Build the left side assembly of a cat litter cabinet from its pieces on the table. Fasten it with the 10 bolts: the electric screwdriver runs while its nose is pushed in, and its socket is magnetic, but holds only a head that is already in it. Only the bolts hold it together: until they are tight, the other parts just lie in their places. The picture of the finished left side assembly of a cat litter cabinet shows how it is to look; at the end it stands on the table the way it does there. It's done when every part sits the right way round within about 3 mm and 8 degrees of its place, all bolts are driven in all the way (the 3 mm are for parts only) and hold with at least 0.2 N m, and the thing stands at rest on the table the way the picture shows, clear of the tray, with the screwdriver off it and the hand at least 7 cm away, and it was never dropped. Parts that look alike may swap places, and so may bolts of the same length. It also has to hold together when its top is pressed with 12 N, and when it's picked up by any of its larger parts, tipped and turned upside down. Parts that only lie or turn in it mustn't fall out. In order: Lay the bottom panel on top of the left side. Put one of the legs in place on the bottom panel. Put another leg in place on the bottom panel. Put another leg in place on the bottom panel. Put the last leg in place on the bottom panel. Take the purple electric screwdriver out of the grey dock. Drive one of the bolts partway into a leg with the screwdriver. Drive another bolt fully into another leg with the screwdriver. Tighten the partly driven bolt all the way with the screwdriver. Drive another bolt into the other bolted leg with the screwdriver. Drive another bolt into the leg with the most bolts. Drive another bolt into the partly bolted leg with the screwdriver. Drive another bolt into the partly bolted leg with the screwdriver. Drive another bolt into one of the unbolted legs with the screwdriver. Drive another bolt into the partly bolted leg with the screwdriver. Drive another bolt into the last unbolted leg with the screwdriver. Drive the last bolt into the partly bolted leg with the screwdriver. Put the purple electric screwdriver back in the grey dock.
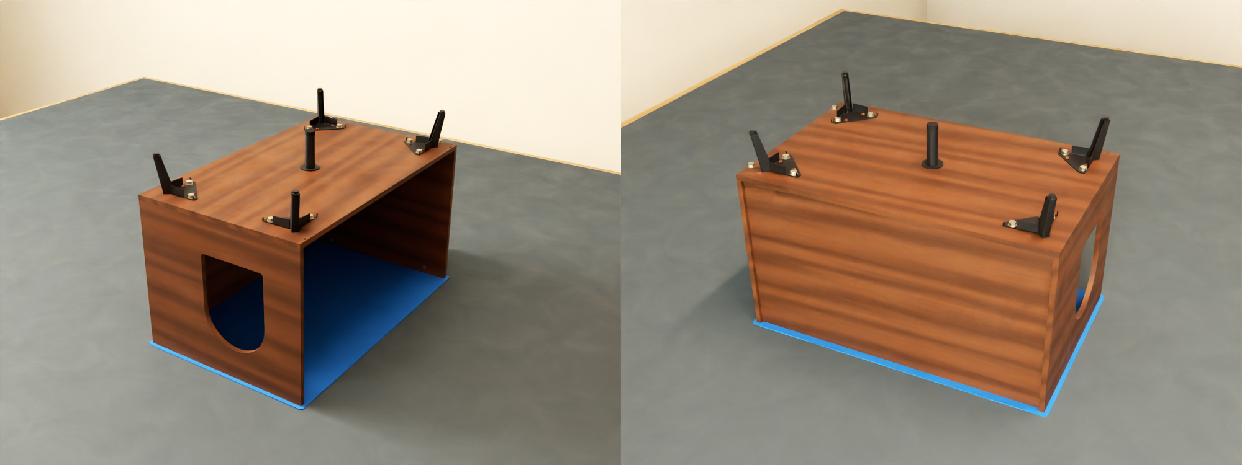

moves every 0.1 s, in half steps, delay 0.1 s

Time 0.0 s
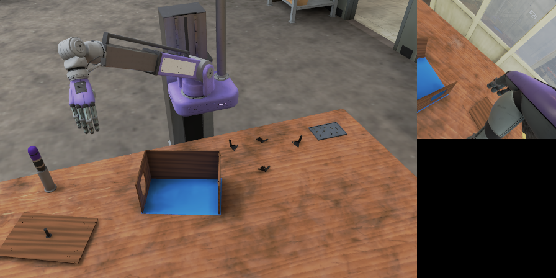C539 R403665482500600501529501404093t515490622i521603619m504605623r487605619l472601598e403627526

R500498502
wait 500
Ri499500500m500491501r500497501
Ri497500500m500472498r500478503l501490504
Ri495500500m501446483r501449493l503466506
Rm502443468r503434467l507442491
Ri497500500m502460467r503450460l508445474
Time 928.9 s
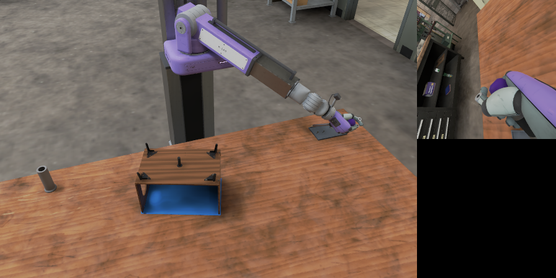C539 R658726549589522540522556420000t536565602i519531574m506529574r492526569l480527569e585693567

hold
hold
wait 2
Rm499500498
hold
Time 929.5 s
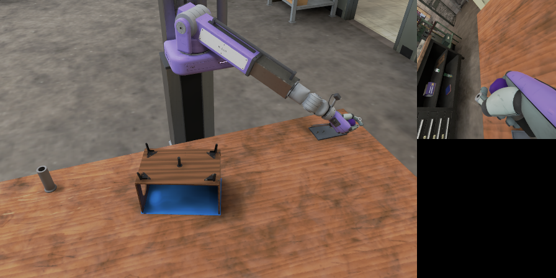C539 R658726549589522540522556420000t536565602i519531574m506529574r492526569l480527569e585693567

hold
hold
hold
hold
Rm501500499
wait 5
Rm500501499
hold
hold
hold
hold
Rm500500498
Rt498504498
Ri502500493
hold
hold
hold
Ri501499493m499499498
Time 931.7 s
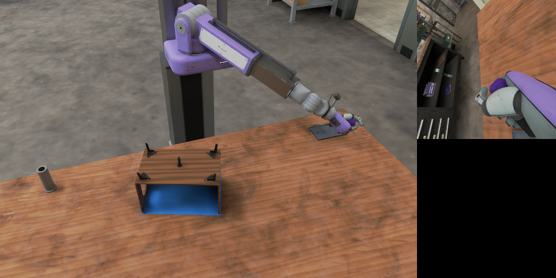C539 R658726549589522540522556420000t536566602i519532574m505529574r492526569l480527569e585693567

hold
Rt498503498
Rm500500499
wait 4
R498494500i500499492m501500499
R498482498
R494470492
R485464481498502500500
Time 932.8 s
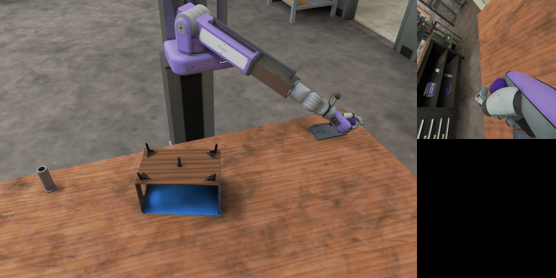C539 R658723548589522540522556420000t536566601i519532573m506529574r492526569l480527569e585691566

R474462467496504498500
R463458454494506496500i501498493
R453456443494508496500t498502499
R442454435492508496500
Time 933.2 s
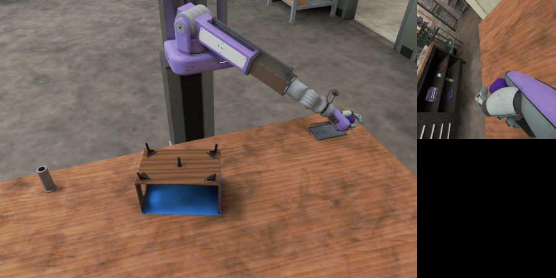C539 R651715539591521535520552417000t536565601i519531573m506529574r492526569l480527569e579685562

R436452429490508495500
R430452428490510495500
R426454426490510495500
R424454428490510495500m499500498
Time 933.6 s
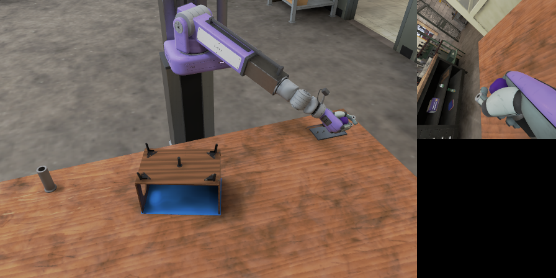C539 R637706524594520528517545412000t536565602i519531574m506529574r492526569l480527569e567680553

R424456430490510495500
R422458434490510497500
R418460436490512497500
R417460441490512495500l503500485
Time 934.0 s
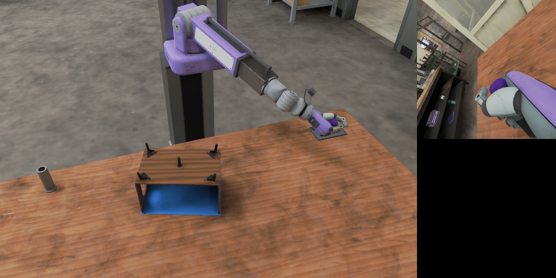C539 R621698509596518520512538408000t536565602i519531574m505529574r492526569l480527569e553675546

R417458441490510495500i501499493
R417458441488510495500
R417460441488512495500t499503499m501500499
R415464445488512495500
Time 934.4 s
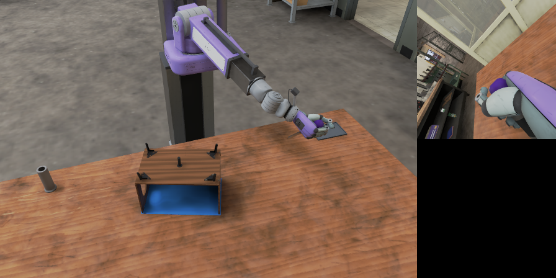C539 R604689496598515511506530405000t536565602i519531574m505529574r492526569l480527569e540672540

R413464447488512495500
R409462449488512495500t498504498
R405460449488512497500
R405462451488512497500
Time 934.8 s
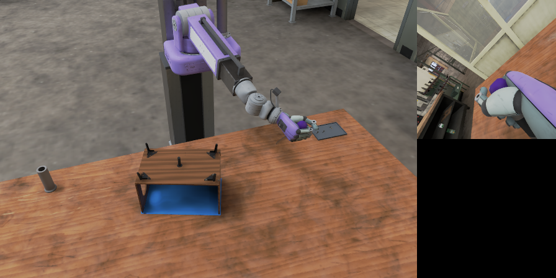C539 R586682485599512502499521402000t536565602i519531574m506529574r492526569l480527569e526669535

R407464453486512495500
R407464455486512495500
R406464459486514497500
R402466463486514497500
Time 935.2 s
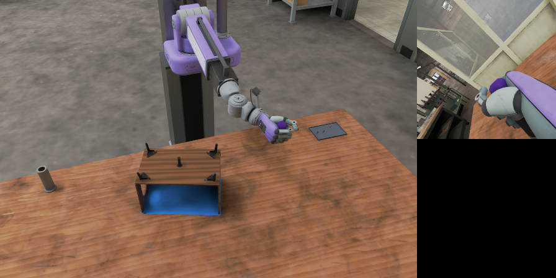C539 R567675474599508492491511401000t536565602i519531574m506529574r492526569l480527569e512667531

R400468470486514497500
R398468470486516497500m499500499
R396470472486516497500
R396470476486516499500
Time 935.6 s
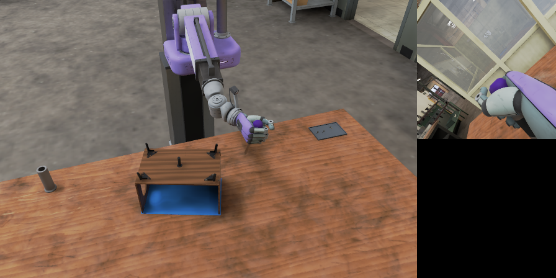C539 R546669467598504481481501402000t536565602i519531574m505529574r492526569l480527569e498666529

R395470478486518499500
R395472480486518499500t498504497
R395476480486518499500i501500493
R393478482488518499500m501500499
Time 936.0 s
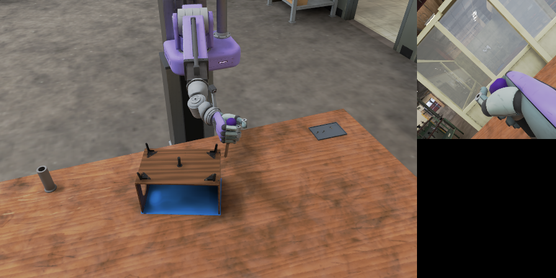C539 R524664462595501469470491405000t536566601i519531573m505529574r492526569l480527569e484665529

R395478484488518499500
R395476488488518499500
R395476490488520499500
R395478490488520501500t498503499i501499493
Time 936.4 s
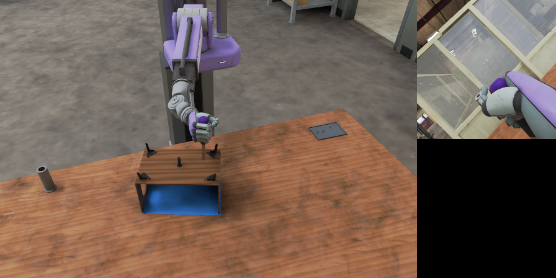C539 R502659459590497457458483411000t536566601i519532573m506529574r492526569l480527569e470665529

R395480490488520501500
R395482492488520501500
R394482496488520499500
R392484496490520499500
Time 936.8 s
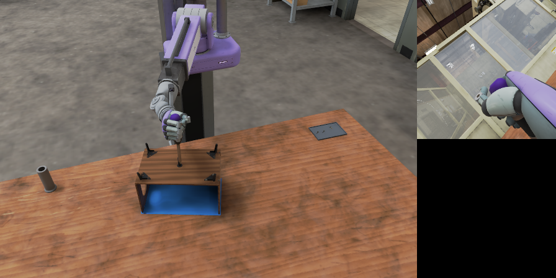C539 R480655456584492446446475420000t536565602i519532573m506529574r492526569l480527569e457665529

R394486496490520501500
R402490498490520501500
R414496501492518500500r500503485
R428502502494514500500m499500498
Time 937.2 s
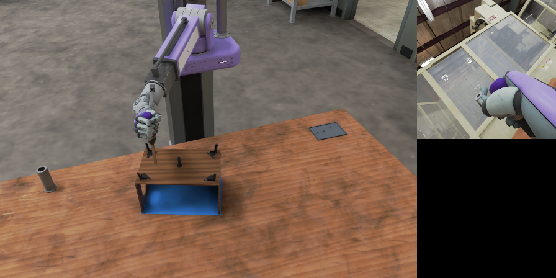C539 R461654455577489437437470428000t536565602i519532573m506529574r492526569l480527568e448666530

R442508503496512500500
R462518502498508500500
R478524499498504500500
R492524498
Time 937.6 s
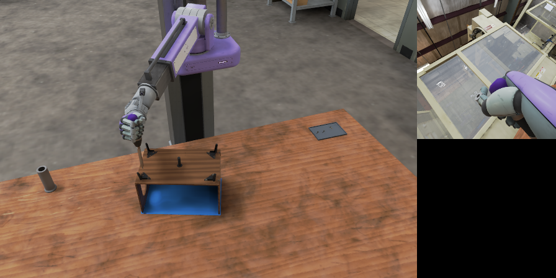C539 R449657455572486432432468434000t536565602i519532573m505529574r492526569l480527568e440671530

R498518498
R500510500m501500499
R500502502502502502500
hold
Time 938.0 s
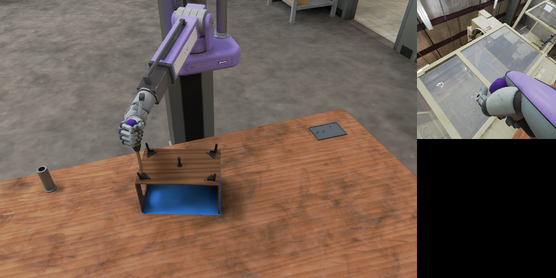C539 R449660455572486431431468435000t536565602i519532573m506529574r492526569l480527568e440674529

Rt498503499i501498493
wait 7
Rm499500499
hold
Rr499503485
hold
hold
Rt497503498
Rm501500499
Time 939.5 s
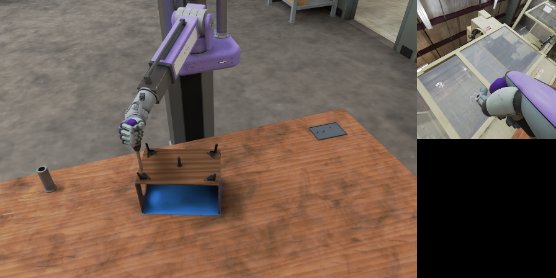C539 R449660455571487431431468435000t536565602i519531574m505529574r491526569l480527568e440673530

Ri500499493
hold
Rr500503485
Ri501499493
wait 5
Rt499503498
R502498502
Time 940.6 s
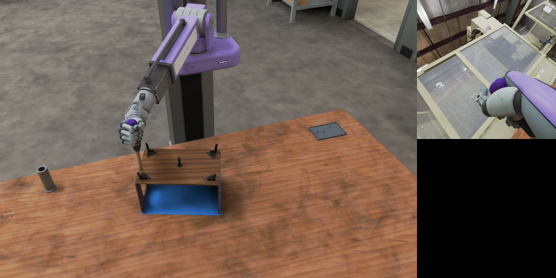C539 R449660455571487431431468435000t535565602i519531574m506529574r492526569l480527568e440673530

R502502502i502499493
R502504504
R502502504r500503485
R504502504
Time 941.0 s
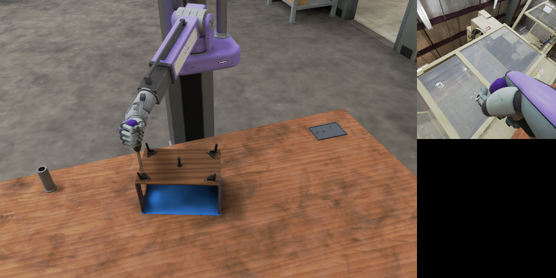C539 R449661455571487431431468435000t536565601i519531574m506529574r492526569l480527568e440674530

R504502504m499500498
R502502504
hold
R500500502i501500493
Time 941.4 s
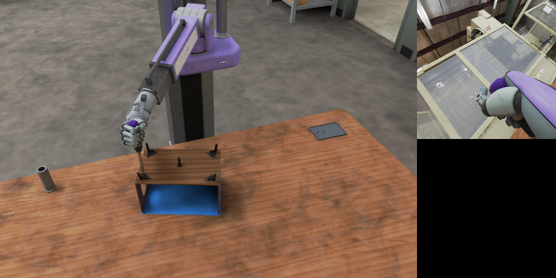C539 R449662455571487431431468435000t536565601i519531574m505529574r492526569l480527568e441675530

hold
R502500502
Rm501500499
R500500502
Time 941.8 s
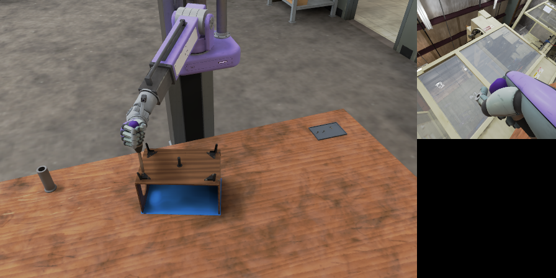C539 R450662455571487431431468435000t536565601i519532573m505529574r492526569l480527568e441675530

hold
hold
R500498504l503501485
Ri500499493
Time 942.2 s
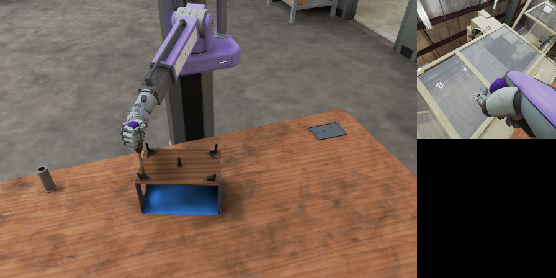C539 R450663456571487431431468435000t536565601i519532573m506529574r492526569l480527568e441676530

R500500504t498503499
R502502502
hold
R500500502
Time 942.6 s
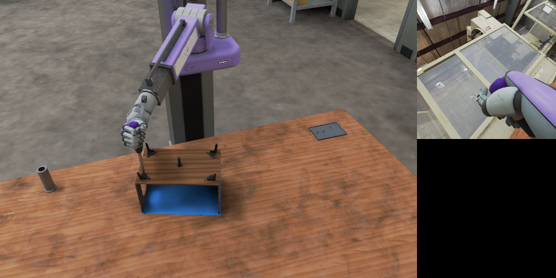C539 R450663456571487431431468435000t536565602i519532573m506529574r492526569l480527568e441676530

R500500502i501499493
R500500502
R500500502
Rm499500498
R500498502
hold
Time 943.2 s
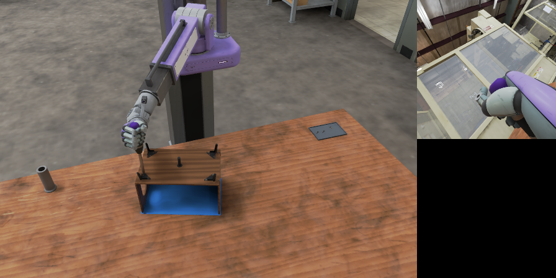C539 R450664456571487431431468435000t536565602i519532573m505529574r492526569l480527568e441677530

hold
hold
hold
Rm501500499
hold
hold
Ri501498493
hold
Rl502500486
hold
hold
hold
hold
hold
Rl503500485
hold
hold
Ri501499493m499500499
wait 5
Rm501500498
hold
hold
R500498500
hold
R498498500t498504498
hold
R498498500
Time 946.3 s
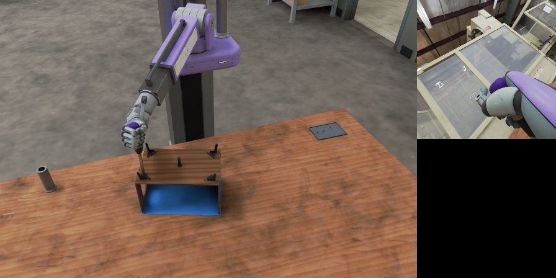C539 R449664456571487431431468435000t536565602i519531574m506529574r492526569l480527568e441676530

R498496500
hold
R498496500l503501485
hold
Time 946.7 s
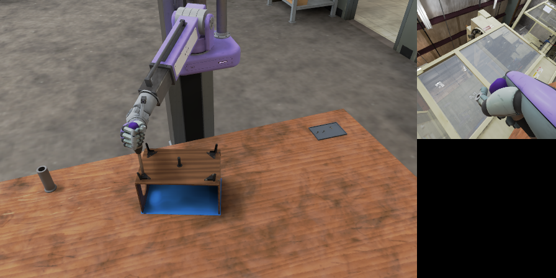C539 R449664455571487431431468435000t536565602i519531574m506529574r492526569l480527568e440676530

R500498502i502499493
R502498504m500499499
R504496504
hold
hold
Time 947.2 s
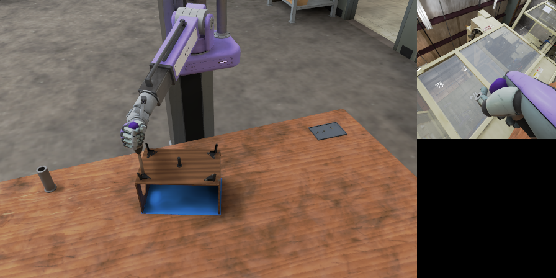C539 R449664456571487431431468435000t536565602i519531574m506528574r492526569l480527568e441676530

R500498502
Rt497503498i501500493m499500499
hold
Rl503500485
hold
Rm500501498
hold
Rm501501498
hold
Ri500499493
Rt498502499
Rm500500499
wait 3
Rl502500486
Ri501498493
hold
Rt499502499m500499499
hold
hold
Rm500500498l503500485
hold
hold
Ri502499493
Rt498503499
R500496502
hold
R500498502l503501485
Ri501499493
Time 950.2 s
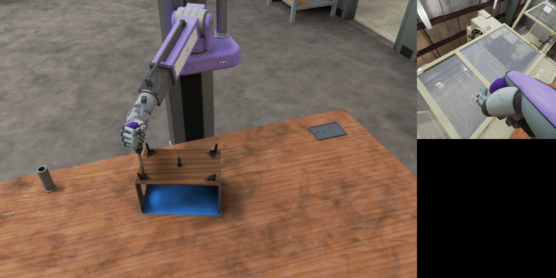C539 R449664456571487431431468435000t536565602i519531574m505529574r492526569l480527568e441676530

R498498502
hold
R500498502
hold
Rt498504498i501500493
Rm500501499
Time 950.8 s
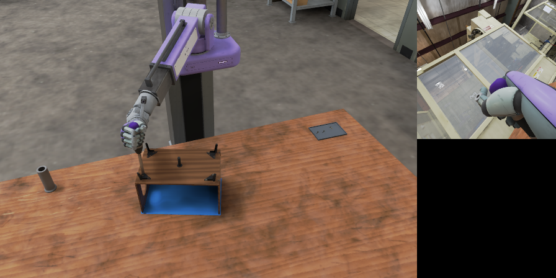C539 R449664455571487431431468435000t536565602i519532573m505529574r492526569l480527568e440677530

R500500500
hold
R500498502i500499493
Rl503500485
hold
hold
hold
Rm501500498
hold
hold
Rm500499499
Ri501499494
Rl502500485
hold
Rt498503498m500500498
Ri501498493
hold
hold
Rr499503485l503500485
hold
hold
hold
Rm499500498
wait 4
Rt498502499
Rm501501499r500503485l503501485
hold
hold
R500496500
R500494500
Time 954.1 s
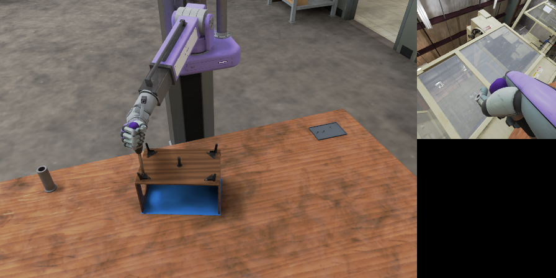C539 R449664456571487431431468435000t536565602i519531574m506529574r492526569l480527568e440676530

R500494502
Rm500500498
hold
R500498502i501499494
hold
R500498502t498503499
R500498502m500499499
hold
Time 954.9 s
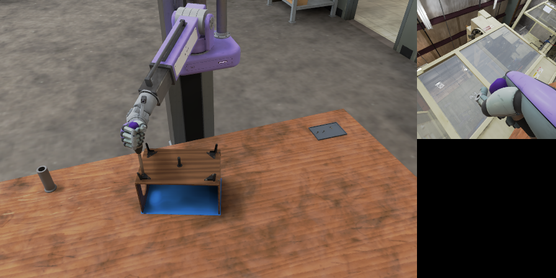C539 R449664456571487431431468435000t536565602i519531574m506529574r492526569l480527568e440676530

R500500502
hold
Rm500500498
Rt498504498
hold
Rl502500485
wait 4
Ri501500493l503500485
hold
Rm500501499
hold
Rt499504498
hold
hold
hold
Ri501499494
Rm500500498
hold
Rt498503497r500503485
Rl503501485
hold
Rt498503499i501498493m500499498
hold
Rt498502499
hold
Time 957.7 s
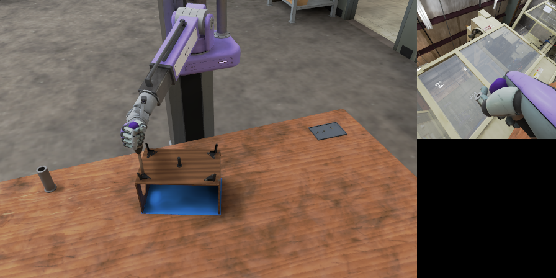C539 R449664456571487431431468435000t536565601i519531573m506528574r492526569l480527568e440677530

hold
R502496500t498503499
Rl503500485
hold
R502498502
hold
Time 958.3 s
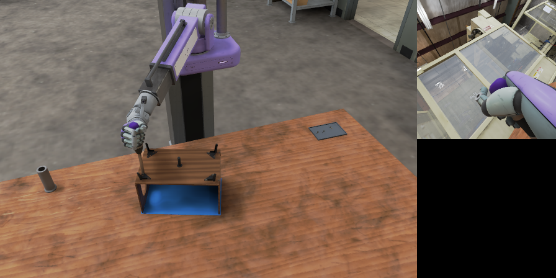C539 R450664455571487431431468435000t536565602i519531573m506528574r492526569l480527568e441677530

R502498502m499500499
hold
R498498502
hold
Rm500501499
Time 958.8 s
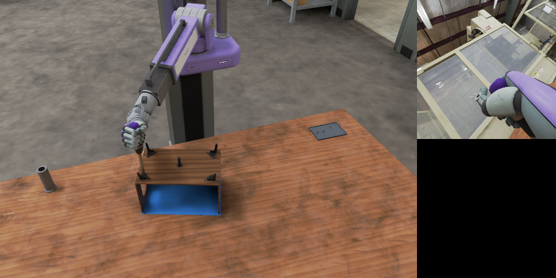C539 R449664455571487431431468435000t536565602i519531573m505529574r492526569l480527568e441677530

R498498502m501501499
Rl502500485
Ri501499494
hold
hold
Rm500500498
Rt497503499l503500485
hold
hold
Ri500499493
Rm500499498
hold
hold
Rt498504498
hold
hold
Ri501499493l503501485
hold
Rm500500499
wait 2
Ri502499494
hold
Rt499503497
hold
R500498500500498500500
R500500500
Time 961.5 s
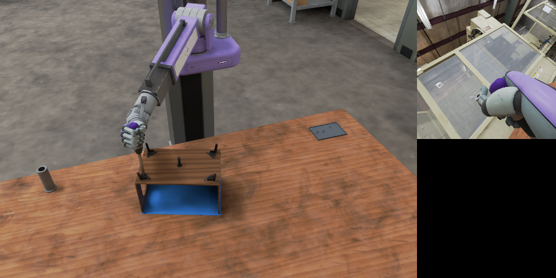C539 R449664455571486431431468435000t536566601i519531574m506529574r492526569l480527568e440677530

R500502500
R502504502t498503499
R500508502498500498500i501499493
R498508500r499503485
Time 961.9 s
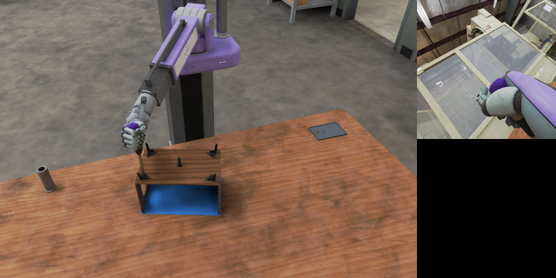C539 R449665456572487432432468434000t536566601i519531574m506529574r492526569l480527568e440677530

R498506498500500496500t498503499
Ri500499493
Rm500501498
Rt498503499
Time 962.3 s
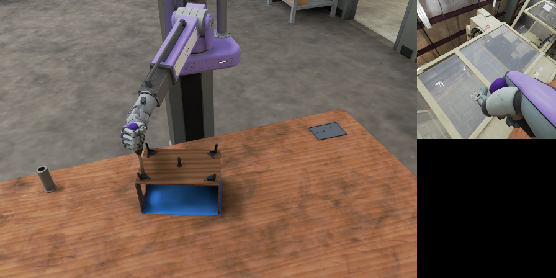C539 R449665455572487432432469434000t536565602i519531574m506529574r492526569l480527568e440677530

R498504500
Rl502500486
R500504498
Rm500500499
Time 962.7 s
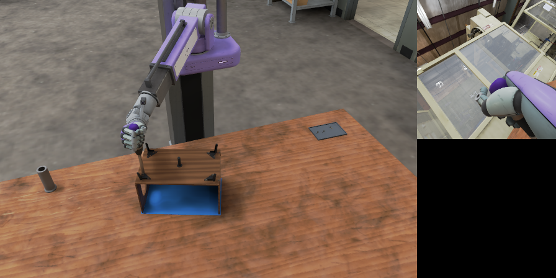C539 R449665455572487432432469434000t536565602i519531574m506529574r492526569l480527568e440678530

R500504500
hold
hold
R500504500m500499498
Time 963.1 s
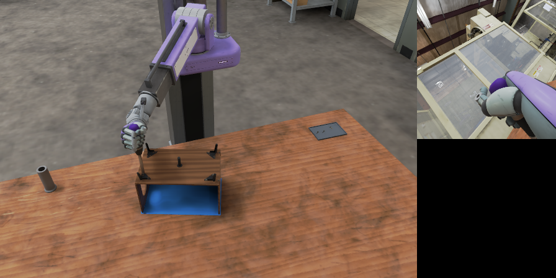C539 R449665455572487432432469434000t536565602i519531574m506529574r491526569l480527568e440678530

Rl503500485
hold
R500504500r500503484
R498506500
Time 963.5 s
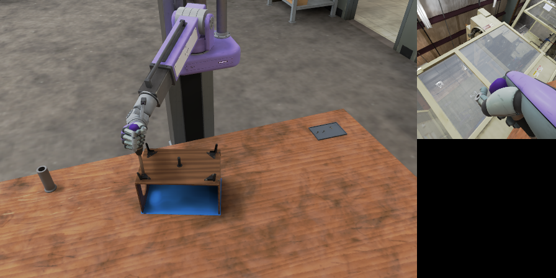C539 R449665455572487432432469434000t536565602i519531574m506529574r492526569l480527568e440678530

hold
hold
R500504500
Rm500500499
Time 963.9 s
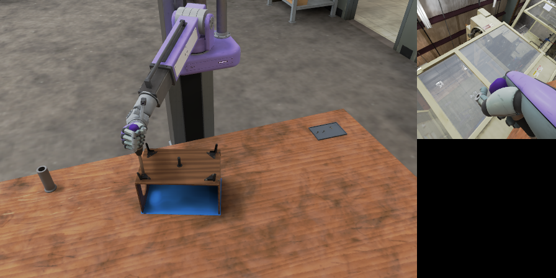C539 R449666455572487432432469434000t536565602i519531574m506529574r492526569l480527568e440678530

hold
R500504500
Rt497504498i501499493
hold
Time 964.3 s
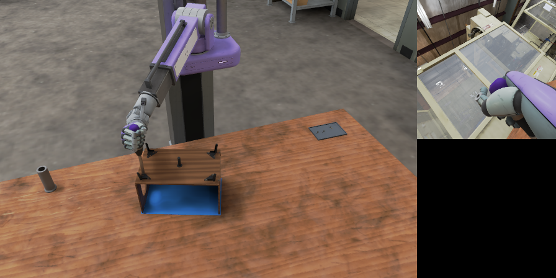C539 R449666455572487432432469434000t536565602i519531574m506529574r492526569l480527568e440678530

hold
hold
hold
R498506500
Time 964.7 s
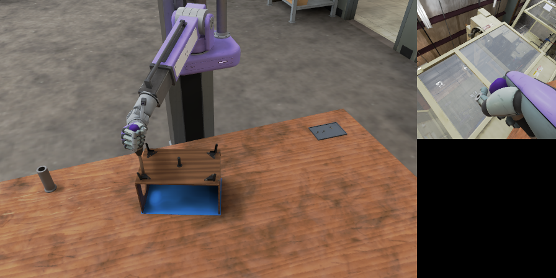C539 R449666455572487432432469434000t536565602i519531574m506529574r492526569l480527568e440678530

hold
hold
R500504500
hold
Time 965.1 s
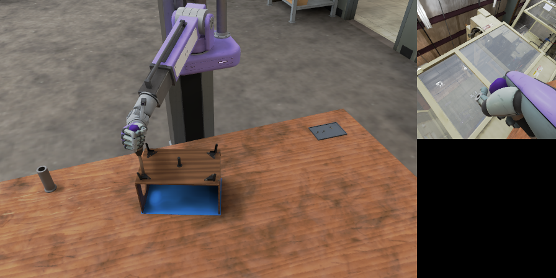C539 R449666455572487432432469434000t536565602i519531574m506529574r492526569l480527568e440678530

hold
hold
Rt498503497r499503484
hold
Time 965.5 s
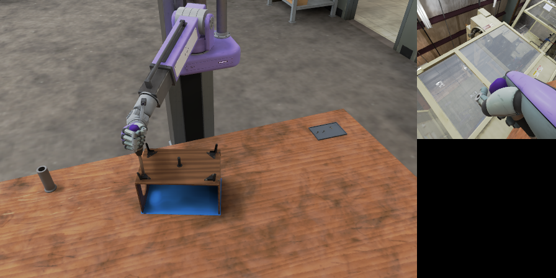C539 R449666455572487432432469434000t536565602i519531574m506529574r492526569l480527568e440678530

hold
hold
hold
hold
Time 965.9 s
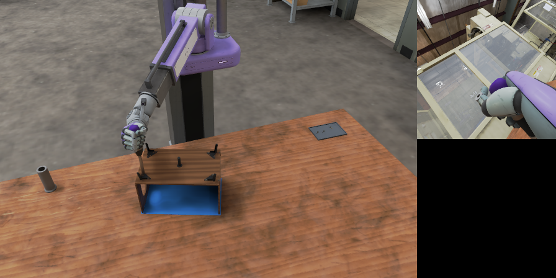C539 R449666455572487432432469434000t536566600i519531574m506529574r492526569l480527568e440678530

Rt499503500
R500504498
hold
Rt498503499
